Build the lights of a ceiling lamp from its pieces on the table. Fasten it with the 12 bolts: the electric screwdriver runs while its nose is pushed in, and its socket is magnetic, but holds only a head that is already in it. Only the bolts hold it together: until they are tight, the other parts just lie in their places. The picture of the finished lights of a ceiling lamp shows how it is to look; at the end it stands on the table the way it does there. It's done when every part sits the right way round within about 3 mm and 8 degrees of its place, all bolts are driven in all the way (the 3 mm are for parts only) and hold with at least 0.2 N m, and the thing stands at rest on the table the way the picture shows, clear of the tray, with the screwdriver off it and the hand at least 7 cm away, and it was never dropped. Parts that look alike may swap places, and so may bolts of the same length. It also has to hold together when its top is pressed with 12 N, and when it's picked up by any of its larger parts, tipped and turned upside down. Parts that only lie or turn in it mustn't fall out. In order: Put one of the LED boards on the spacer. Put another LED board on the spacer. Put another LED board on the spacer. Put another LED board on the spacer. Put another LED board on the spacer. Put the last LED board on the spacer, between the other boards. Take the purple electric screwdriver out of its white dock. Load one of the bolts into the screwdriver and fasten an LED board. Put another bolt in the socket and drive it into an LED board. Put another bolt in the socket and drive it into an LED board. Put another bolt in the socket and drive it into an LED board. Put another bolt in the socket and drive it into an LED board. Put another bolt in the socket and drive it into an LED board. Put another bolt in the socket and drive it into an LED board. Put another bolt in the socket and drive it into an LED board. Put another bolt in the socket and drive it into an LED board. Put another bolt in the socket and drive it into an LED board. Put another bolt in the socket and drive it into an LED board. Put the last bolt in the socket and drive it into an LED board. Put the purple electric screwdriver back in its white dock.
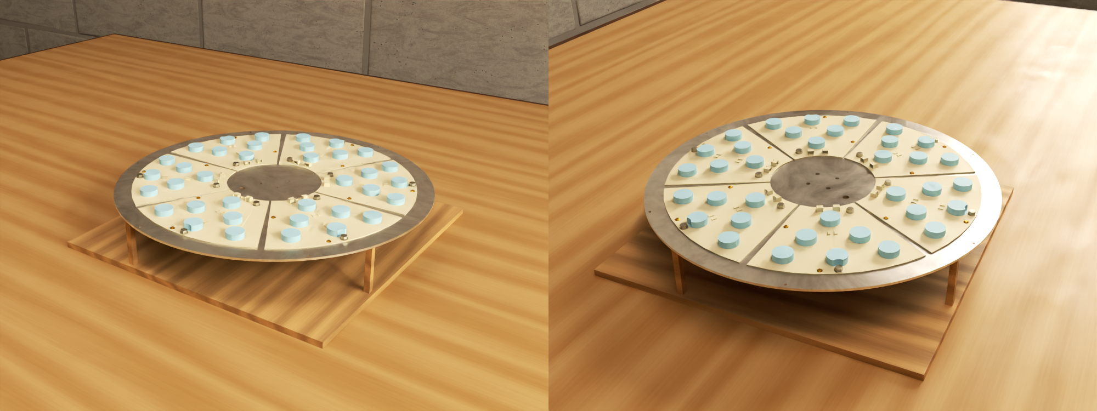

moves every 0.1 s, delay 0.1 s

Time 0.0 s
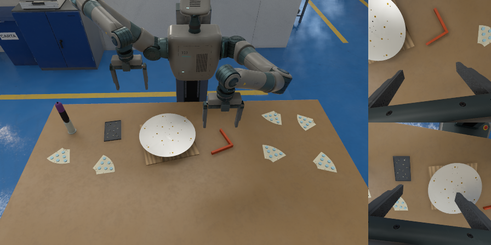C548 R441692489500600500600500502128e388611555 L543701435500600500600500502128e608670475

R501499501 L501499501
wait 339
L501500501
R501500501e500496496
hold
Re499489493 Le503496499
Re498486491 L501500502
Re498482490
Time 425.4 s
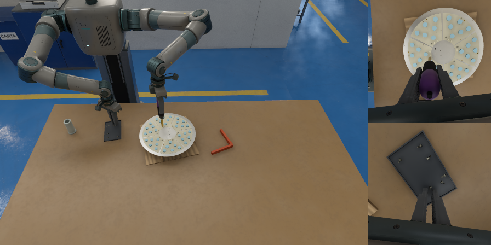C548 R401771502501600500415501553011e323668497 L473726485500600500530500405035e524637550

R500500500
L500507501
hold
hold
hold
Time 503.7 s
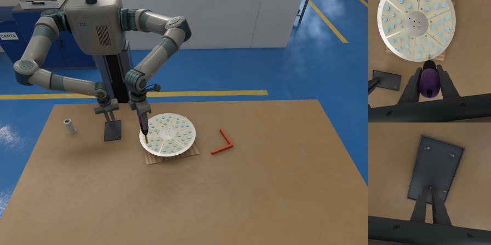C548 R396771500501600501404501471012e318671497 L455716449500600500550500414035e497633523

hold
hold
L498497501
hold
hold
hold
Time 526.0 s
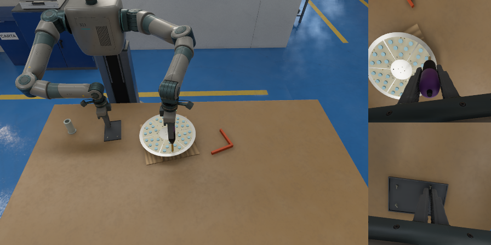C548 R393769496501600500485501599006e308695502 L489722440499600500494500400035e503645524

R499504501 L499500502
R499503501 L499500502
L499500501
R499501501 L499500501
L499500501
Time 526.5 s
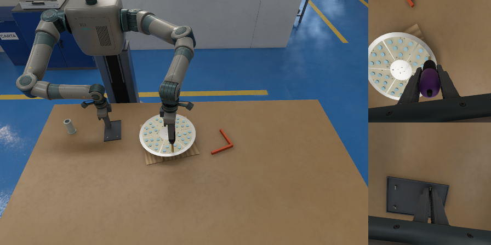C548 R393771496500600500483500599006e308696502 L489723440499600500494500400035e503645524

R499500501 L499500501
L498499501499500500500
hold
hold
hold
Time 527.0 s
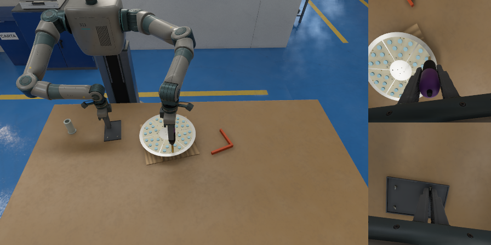C548 R393771496500600500483500599006e308696502 L489724440499600500494500400035e503646524

hold
hold
L499497501
hold
hold
hold
hold
hold
hold
hold
R499500501
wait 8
R499500501500500500497
hold
hold
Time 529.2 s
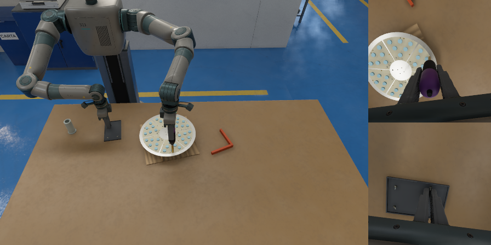C548 R393771496500600500483500599002e308696502 L489724440499600500494500400035e503646524

hold
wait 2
Le496499497
Re501498500 L499500501
L499503501
R499498501 L499505501
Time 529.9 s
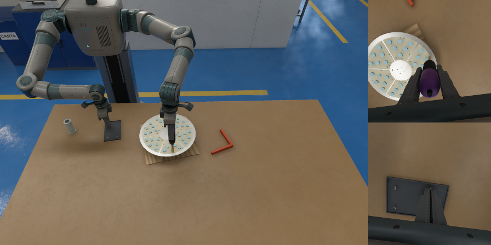C548 R393771496500600500483500599002e308696502 L489724440499600500494500400035e502645524

R499496501 L499506501
R499493501 L499506501
R499491501 L500505501
R499490500 L500505501
R499490500 L500506501
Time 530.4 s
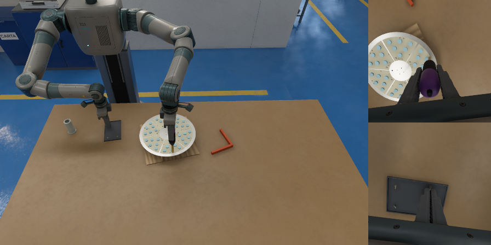C548 R392769496500600500483500599002e308695502 L489725440499600500494500400035e502645524

R499493500
hold
L499506501
hold
R500499501 L499507501
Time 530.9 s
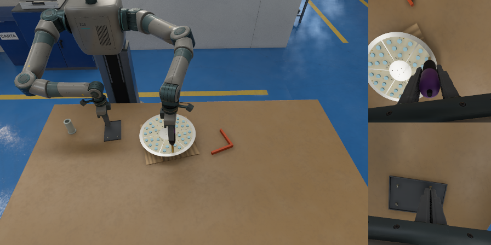C548 R392767496500600500483500599002e308693502 L489725440499600500494500400035e502646524

hold
hold
L499506501
hold
hold
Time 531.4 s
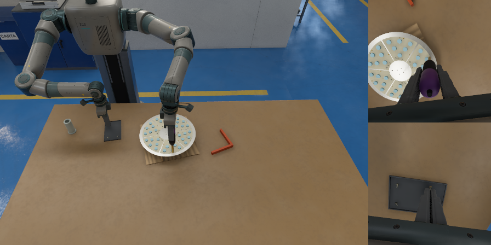C548 R392767496500600500483500599002e308693502 L489725440499600500494500400035e502646524

L499505501
hold
hold
hold
hold
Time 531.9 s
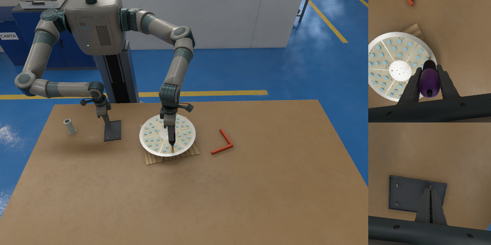C548 R392767496500600500483500599002e308693502 L489725440499600500494500400035e502646523

hold
hold
hold
hold
L499500501
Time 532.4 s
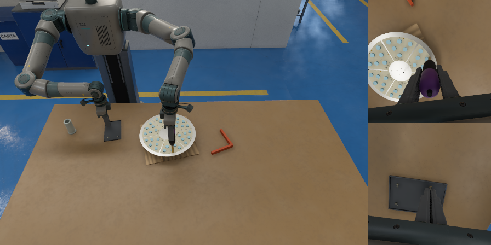C548 R392767496500600500483500599002e308693502 L489726440499600500494500400035e502646524

L500482500
L500465499
L499465499
L496476503
hold
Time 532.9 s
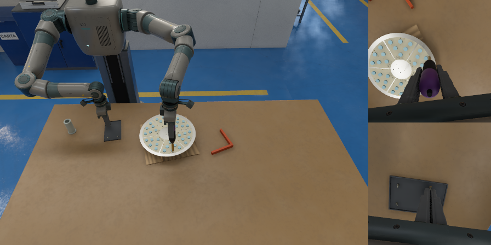C548 R393767496500600500483500599002e308693502 L489718439499600500494499400035e502643524

hold
hold
hold
hold
hold
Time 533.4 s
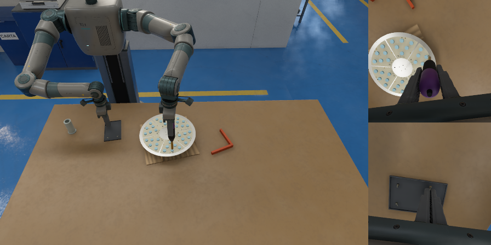C548 R392767496500600500483500599002e308693502 L488716440499600500494500400035e502642525

hold
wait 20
R499498501499499500500 L498496502
R500492501499496499500 L495494504
R503486501497491498500 L490491507
R508481501495482496500 L482490512
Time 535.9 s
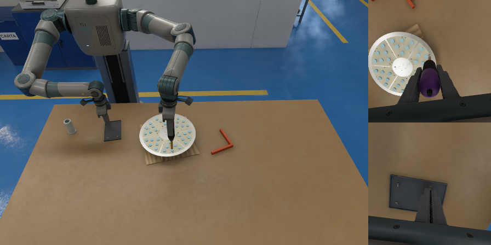C548 R393766496501600499480501598002e308693502 L487716440499600500494500400035e503642525

R514481501492474495500 L475489517501500501500e500492502
R516482499490467495500 L469489520503499503500
R517485499489464495500 L467488520506498505500
R517486498487464496500 L467488519508497506500
R517489498487464496500e500485497 L467488517509497507500
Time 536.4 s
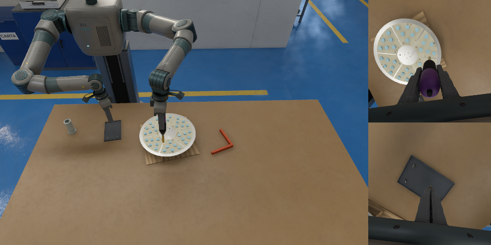C548 R399758495510599488441516579002e308687500 L476712447495600504495504400035e504638527

R516490497485464497500 L467489516509497508500
R515491497485464498500 L468490516510496508500
R513493498484465499500 L468492516510496509500
R513493497483465500500 L468493515511496509500e486505488
R512494497481466502500 L469495515511496509500
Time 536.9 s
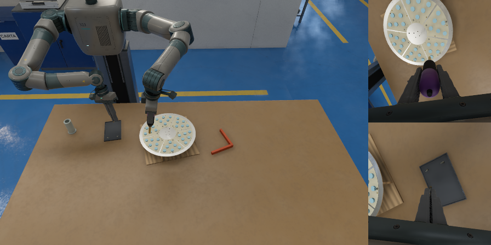C548 R406755493523594475410530531002e308681498 L462708454483597518499518402035e501639524

R513494496480466503500 L468494514512496508500
R513494495480467503500 L468494515511496508500
R514494494479468504500 L467495515511497508500
R515492493479468505500 L467497516510497507500e489509490
R517491494478469506500 L467499517509497506500
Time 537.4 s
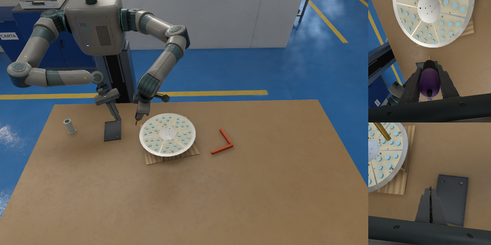C548 R412753491534586462407526474002e309675497 L449707460470589533502535406035e496642520

R519489492477471507500 L470504517507498505500
R520489492479474507500 L475509516505499504500
R518490492484481505500 L482511513504499503500
R514492494490489503500 L488511510
R508496497 L492508508e498505498
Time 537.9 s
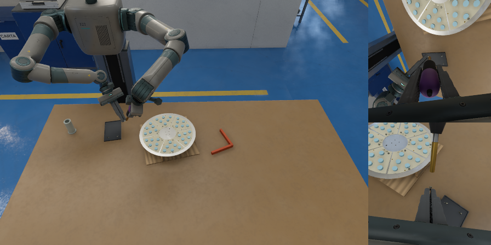C548 R421749486543577452424503436002e316666496 L438711467463584540502544410035e495645518

R503497499 L494505507
hold
R499498501500500500500
hold
hold
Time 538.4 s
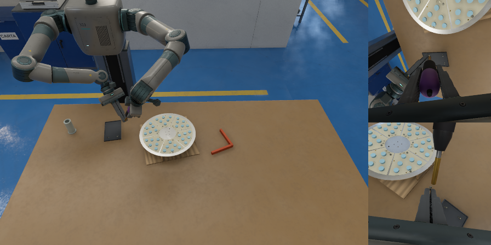C548 R422748486543576452425501434002e318666496 L436713469463584541502544410035e496646519

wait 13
R498497500500499500500
R497493498500499499500
R497492497
R499494498
R500496500
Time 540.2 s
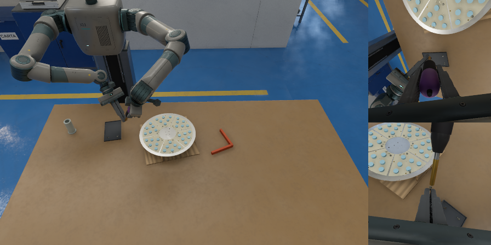C548 R422747485544576452426501433002e317664496 L436713469463584541502544410035e496646519

hold
L499498501
hold
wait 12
R498499500
R498498500
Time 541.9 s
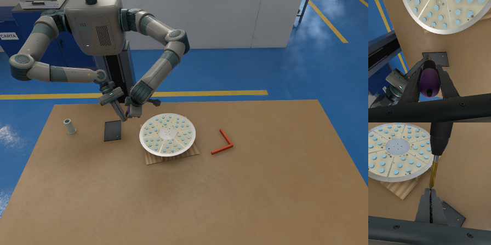C548 R422746485544576452426501433002e317664496 L436714468463584541502544410035e496647519

hold
R500497501
R500497500
R500497500
R500497500
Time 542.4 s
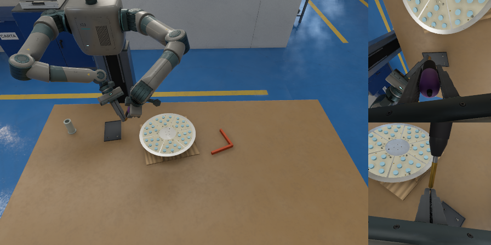C548 R422746484544576452426501433002e316663496 L436714468463584541502544410035e496647519

R500497501
R500497501
hold
hold
R499498501
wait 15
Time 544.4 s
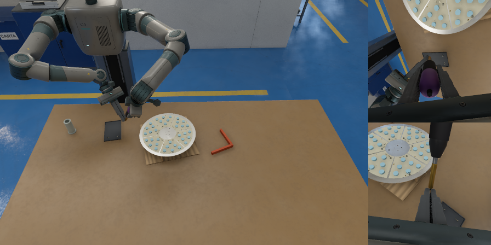C548 R422745484544576452426501433002e317663496 L436713468463584541502544410035e496646519

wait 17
R500499501500500499510
hold
hold
hold
R495499503 L501495500
R490499507501501500500 L505490498
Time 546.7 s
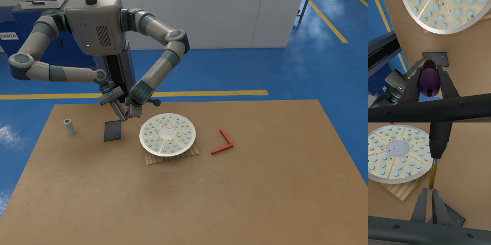C548 R423745484545576452426502433012e316663496 L436714468463584541502544410035e496647519

R484501508506507498500 L514487496499500499500
R479504505513515496500 L526487494497500498500
R477508500519523494503 L538490495496500496500e508493507
R478511497523528493500 L547494497494500495500
R480512495523531494495 L551496499493500493500
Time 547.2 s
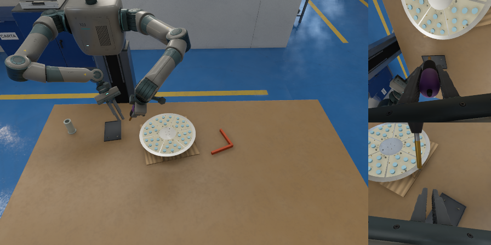C548 R416746486541580456417513446015e311666496 L445710466465585538503542409035e498645520

R482511495523532495500 L553498500491500492500e520492518
R484509494522533496500 L552498501491500491500
R485509494521533496500 L551498501490500491500
R486509494520534497500 L550499501490500490500
R486509494519535498500 L549500501490500490500e519495522
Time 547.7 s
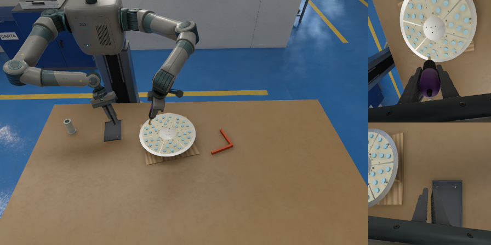C548 R408752483530590468405531499009e306673497 L468710465475593526507529404035e508641530

R487508494518535500500 L549500501490500490500
R488509495517535501500 L549500502490500490500
R488510494516536502500 L549500502490500491500e518499523
R487512494515537502500 L550501501491500492500
R486513493513537503500e511511501 L550503500492500493500
